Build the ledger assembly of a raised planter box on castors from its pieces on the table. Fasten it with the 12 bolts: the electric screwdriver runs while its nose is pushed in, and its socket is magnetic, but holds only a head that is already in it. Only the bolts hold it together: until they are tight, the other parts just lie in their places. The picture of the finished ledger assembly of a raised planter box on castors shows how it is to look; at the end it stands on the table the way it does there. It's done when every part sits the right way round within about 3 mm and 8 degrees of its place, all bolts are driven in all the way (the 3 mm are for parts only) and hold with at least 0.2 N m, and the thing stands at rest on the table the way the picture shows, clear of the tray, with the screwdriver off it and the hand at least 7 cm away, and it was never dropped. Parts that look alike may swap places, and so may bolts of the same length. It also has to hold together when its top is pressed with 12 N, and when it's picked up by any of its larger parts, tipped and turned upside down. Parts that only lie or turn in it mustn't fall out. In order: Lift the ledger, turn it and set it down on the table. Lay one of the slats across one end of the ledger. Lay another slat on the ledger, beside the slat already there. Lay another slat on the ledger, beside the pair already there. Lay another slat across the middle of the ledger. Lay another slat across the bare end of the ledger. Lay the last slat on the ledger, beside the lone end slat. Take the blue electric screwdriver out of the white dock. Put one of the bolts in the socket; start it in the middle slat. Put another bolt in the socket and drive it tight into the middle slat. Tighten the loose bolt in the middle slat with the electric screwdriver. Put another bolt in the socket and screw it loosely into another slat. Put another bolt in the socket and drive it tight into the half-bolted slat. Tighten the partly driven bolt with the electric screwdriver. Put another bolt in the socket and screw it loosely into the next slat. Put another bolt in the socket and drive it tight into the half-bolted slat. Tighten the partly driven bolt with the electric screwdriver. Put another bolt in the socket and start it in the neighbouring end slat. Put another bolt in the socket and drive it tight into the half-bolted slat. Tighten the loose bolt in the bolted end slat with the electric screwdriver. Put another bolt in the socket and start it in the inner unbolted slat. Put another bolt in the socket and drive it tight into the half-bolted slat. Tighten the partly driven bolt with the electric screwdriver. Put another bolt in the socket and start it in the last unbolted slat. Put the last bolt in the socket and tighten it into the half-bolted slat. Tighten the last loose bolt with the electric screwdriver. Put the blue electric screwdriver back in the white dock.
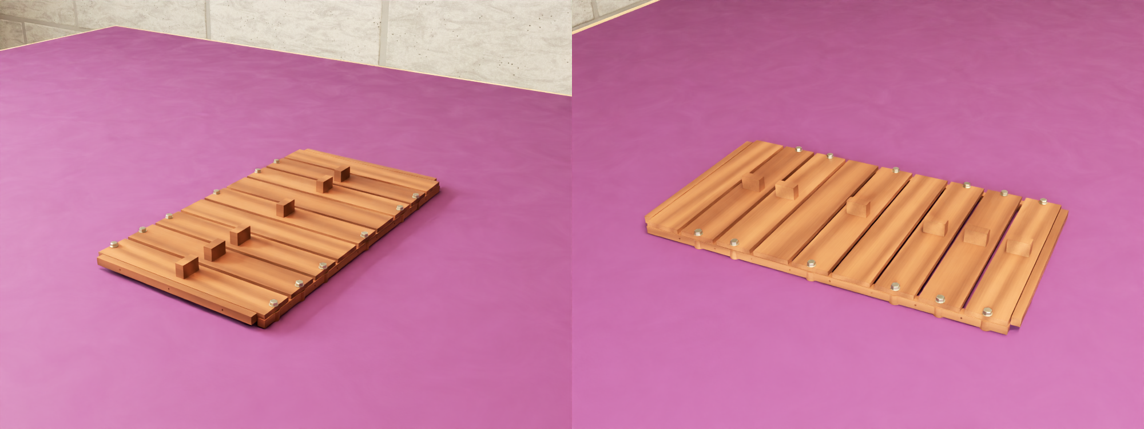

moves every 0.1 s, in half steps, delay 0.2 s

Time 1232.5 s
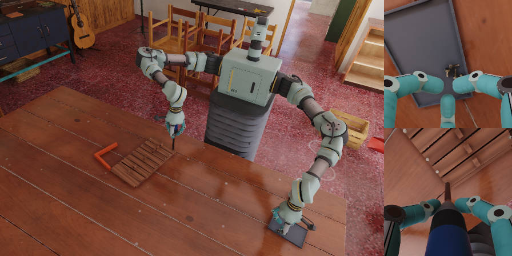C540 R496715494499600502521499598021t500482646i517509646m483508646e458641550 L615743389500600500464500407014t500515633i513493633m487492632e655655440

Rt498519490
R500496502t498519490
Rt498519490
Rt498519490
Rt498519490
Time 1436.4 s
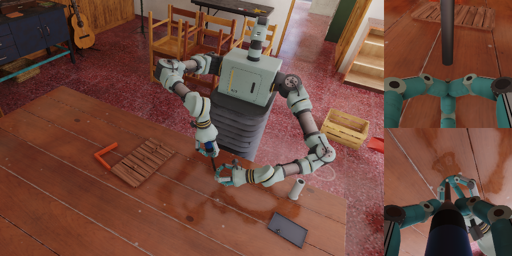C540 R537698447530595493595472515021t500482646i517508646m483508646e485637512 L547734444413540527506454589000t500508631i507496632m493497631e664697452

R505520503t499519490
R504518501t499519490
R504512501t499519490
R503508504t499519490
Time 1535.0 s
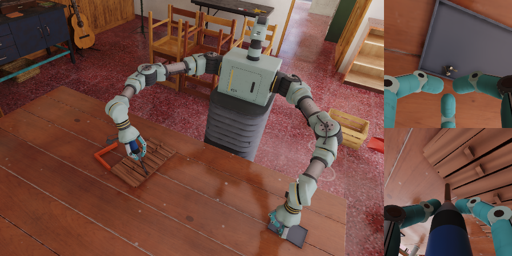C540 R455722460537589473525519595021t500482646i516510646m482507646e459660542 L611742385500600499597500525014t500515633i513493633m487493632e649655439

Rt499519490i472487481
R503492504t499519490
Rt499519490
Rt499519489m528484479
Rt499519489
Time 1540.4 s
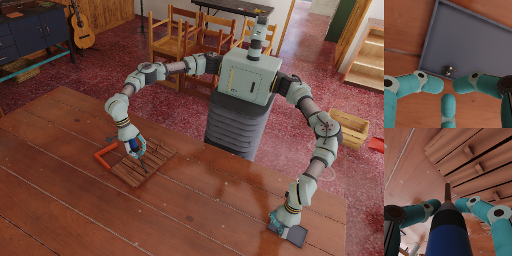C540 R455720460537589473525519595021t500481646i517509646m483508646e459659543 L611742385500600499597500525014t500515633i513493633m487493632e649655439

Rt498519490
Rt498519489
Rt498519489
Rt498519490
Rt498519490
Rt498519490i472485480
Rt498519490
Rt498519490
Rt498519490
Rt498519490
Rt498519490
Rt498519490
Rt498519490
Rt498519490
Rt498519490
Rt498519490
Rt498519490
Rt498519490
Rt498519490
Rt498519490
Rt498519490
Rt498519490
Rt498519490
Rt498519490
Rt498519490
Rt498519490
Rt498519490
Rt498519490
Rt498519490
Rt498519490
Rt498519490
Rt498519490
Rt498519490
Rt498519490
Rt498519489
Rt498519489
Rt498519490
Rt498519490
Rt498519490
Rt498519489
Rt498519489
Rt498519490
Rt498519490
Rt498519490
Rt498519490
Rt498519490
Rt498519490
Rt498519489
Rt498519489
Rt498519490
Rt498519490
Rt498519490
Rt498519490
Rt498519490
Rt498519490
Rt498519489
Rt498519489
Rt498519490
Rt498519490
Rt498519490
Rt498519490
Rt498519490
Rt498519490
Rt498519490
Rt498519490
Rt498519489
Rt498519489
Rt498519490
Rt498519490
Rt498519490
Rt498519490
Rt498519490
Rt498519490
Rt498519490
Rt498519490
Rt498519490
Rt498519489
Rt498519489
Rt498519490
Rt498519490
Rt498519490
Rt498519490
Rt498519490
Rt498519490
Rt498519490
Rt498519490
Rt498519490
Rt498519489
Rt498519489
Rt498519490
Rt498519490
Rt498519490
Rt498519490
Rt498519490
Rt498519490
Rt498519490
Rt498519490
Rt498519490
Rt498519489
Rt498519489
Rt498519490
Rt498519490
Rt498519490
Rt498519490
Rt498519490
Rt498519490
Rt498519490
Rt498519490
Rt498519490 L505502505
Rt498519490 L510512509
Rt498519489 L514526512
Rt498519489 L514534512502502500500
Rt498519490 L511534508
Rt498519490 L507526505t500499500i499500500
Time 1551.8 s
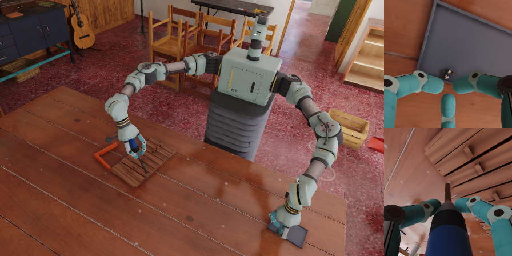C540 R455720461537589473525519595021t500481646i517509646m483508646e459659543 L612744386500600499597500525014t500515633i513493633m487493632e650656439

Rt498519490 L503516506t500495500i496502500m504502500
Rt498519490
Rt498519490 Lt500495500i496502500
Rt498519490 L503500504t500495500i496502500m499499500
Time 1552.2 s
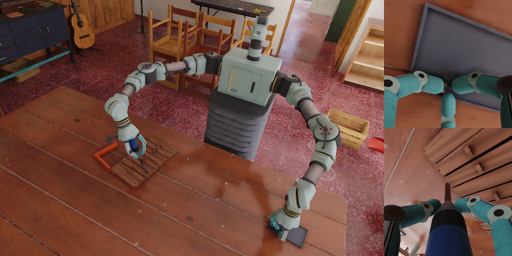C540 R455720460537589473525519595021t500481646i517509646m483508646e459659543 L613749386500600500597500525011t500513633i512493632m488493632e650659439

R502496502t498519490 Lt500495500i496502500
Rt498519490 Lt500500501i500501500m500500501
Rt498519490 Lt500500499i497502497m504502498
Rt498519490 Lt500499498i496503496m506503497
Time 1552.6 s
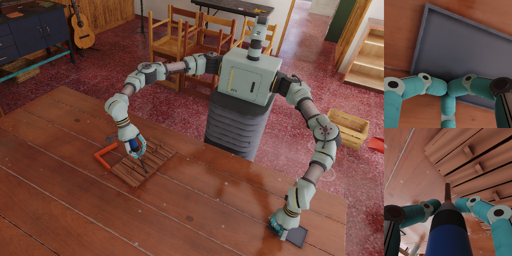C540 R455719461537589473525519595021t500481646i517509646m483508646e459659543 L613749387500600500597500525003t500507632i508495633m489494632e650659440

Rt498519490 Lt500497498i495503497m505503497
Rt498519490
Rt498519489 L505498503t500496498i495503497m505503498
Rt498519489 L505498505t500496497i494504496m506503497
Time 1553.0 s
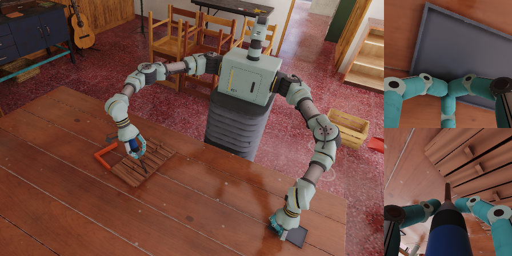C540 R455720460537589473525519595021t500481646i517509646m483508646e459659543 L613750387500600500597500525001t500508632i507496632m491495631e650660439

Rt498519490 L509500507t500495497i493504495m506504496
Rt498519490 L513502508
Rt498519490 L518502509500508500500
Rt498519490 L520502509500520500500
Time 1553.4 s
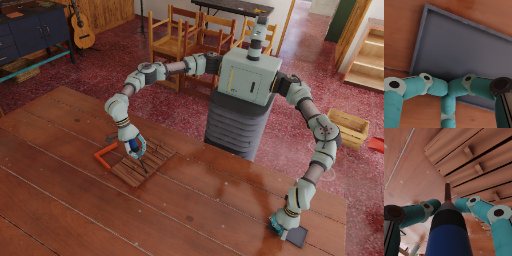C540 R455720460537589473525519595021t500481646i517509646m483508646e459659543 L613749387500600500597500525001t500507632i507496632m492495632e650659440

Rt498519490 L522504509500536500500
Rt498519490 L522504509500552500500
Rt498519490 L522504511500564500500
Rt498519490i473485480 L522504511500570500500
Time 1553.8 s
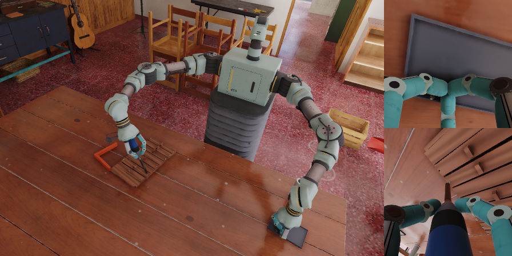C540 R455720461537589473525519595021t500481646i517509646m483508646e459659543 L616750388500600500599500515001t500507632i507496632m492495632e653659440

Rt498519490 L522504513500572500500
Rt498519490 L522504513500572500500
Rt498519490m530486479 L522504513500572500500
Rt498519490 L522502511500570500500
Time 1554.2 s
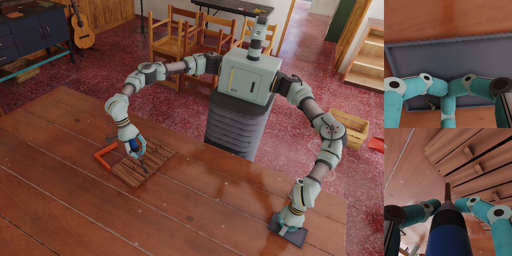C540 R455720461537589473525519595021t500481646i517508646m483508646e459659543 L619750389500600500597500477001t500507632i507496632m491495632e657658441

Rt498519490 L522502509500562500500
Rt498519490m529486479 L518504509502552500500
Rt498519489 L511504506502534500500t500498499i497502498m503502498
Rt498519490 Lt500501500i501500500m500500501
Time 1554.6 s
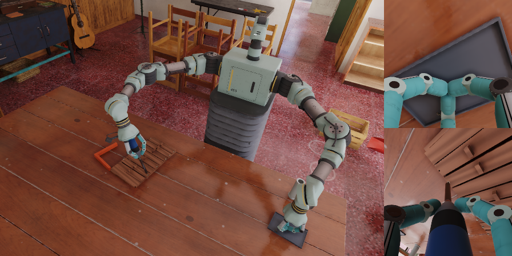C540 R455720461537589473525519595021t500481646i517508646m484508646e459659543 L622750390500600500580500440001t500507632i507496632m492495632e660658441

Rt498519490 L505502503500506500500t500502500i501499500m499499500
Rt498519490 L505502503t500503500i503498500m497498500
Rt498519490 Lt500504500i504498500m496497501
Rt498519490
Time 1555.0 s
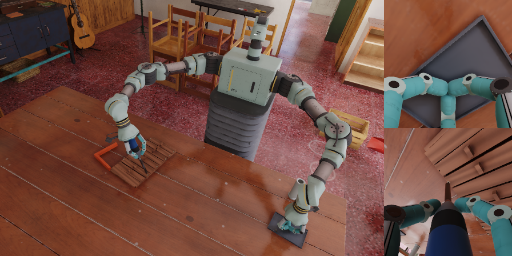C540 R455720461537589473525519595021t500481646i517508646m483508646e459659543 L623750391500600500570500429002t500508632i508496632m492495631e661658442

Rt498519490 Lm496498502
Rt498519490
Rt498519490 Lt500503500i501499500m498499501
Rt498519490 Li502499500m500500501
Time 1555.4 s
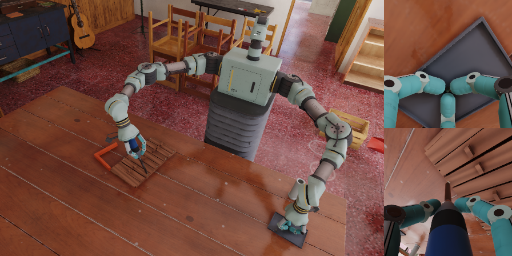C540 R455720460537589473525519595021t500481646i517508646m483508646e459659543 L624750391500600500570500429010t500512632i511494632m488493631e661658442

Rt498519490 L500488502500496500500t500503500
Rt498519490i472486480 L500478502500490500500
Rt498519490 L500470500500466500500
Rt498519489 L499468496500434500500e487484496
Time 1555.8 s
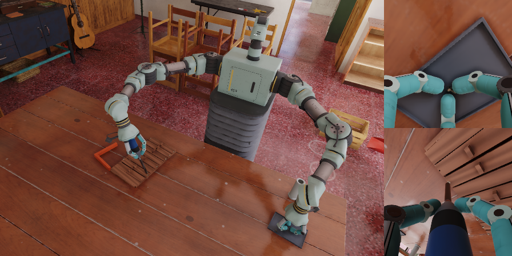C540 R455720460537589473525519595021t500481646i517508646m483508646e459659543 L624750391500600500570500429014t500515632i513493632m487492633e661658442

Rt498519490e505508493 L497470492500404500500
Rt498519490 L496472490500384500500
Rt498519490 L497478492500388500500
Rt498519490m529486480 L499478494500406500500
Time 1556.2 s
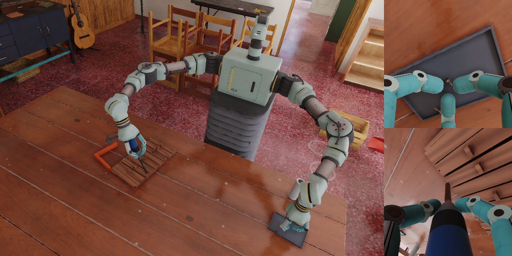C540 R455719460537589473525519595021t500481646i517509646m483508646e459658543 L623745390499600500589501455015t500516632i513493632m487493633e661654442

Rt498519490 L500484498500438500500
Rt498519490 L500492500500468500500
Rt498519489m529486479 L500496502
Rt498519489
